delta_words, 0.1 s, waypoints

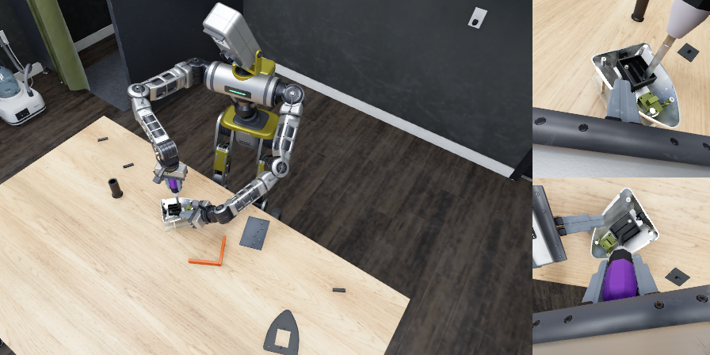R -297 1260 998, 1 100 0, -98 1 17, 32. L -268 1374 944, -82 49 30, 35 1 94, 0. Base. Camera 2222, 4 76 64, 100 -5 0

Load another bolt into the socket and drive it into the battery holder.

R away 1 tipaway 0 close 10 L down 1 open 3 B500500500
